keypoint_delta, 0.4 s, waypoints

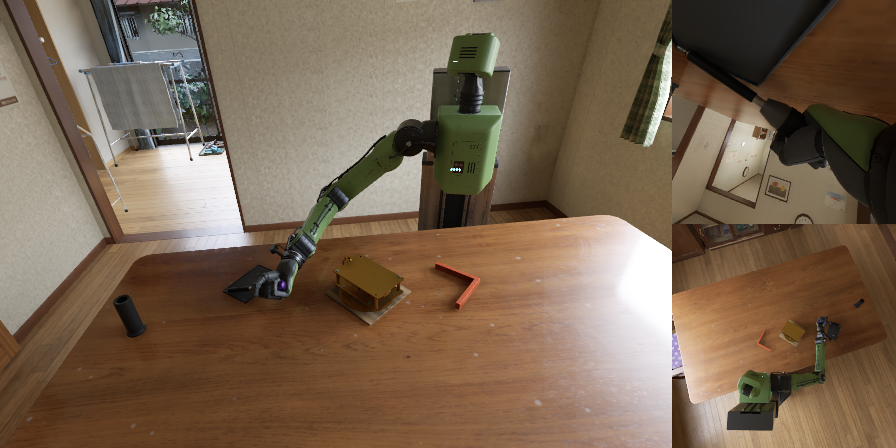R -239 591 695, -46 -50 -73, 3 81 -58, 0, tips 35 63 103, 20 37 68, 6 36 68, -9 33 62. Base. Camera 1440, -3 51 86, 100 6 0

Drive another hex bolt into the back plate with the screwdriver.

R497501500498500501498500501t499502499i501509488m500511492r499510490 B500500500
